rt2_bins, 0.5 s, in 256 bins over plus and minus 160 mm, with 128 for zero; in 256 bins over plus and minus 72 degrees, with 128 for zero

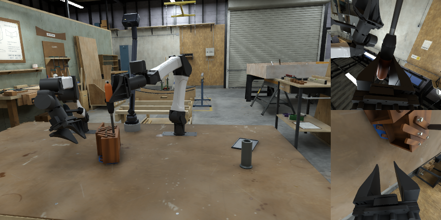R 499 -58 114, 10 51 -85, -6 86 51, 40. L 444 59 263, 84 -53 -11, 54 84 2, 29. Camera 1331 450 419, -96 -17 -21, -17 99 -3

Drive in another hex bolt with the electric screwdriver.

0 128 128 128 128 128 128 118 128 128 127 128 128 128 189
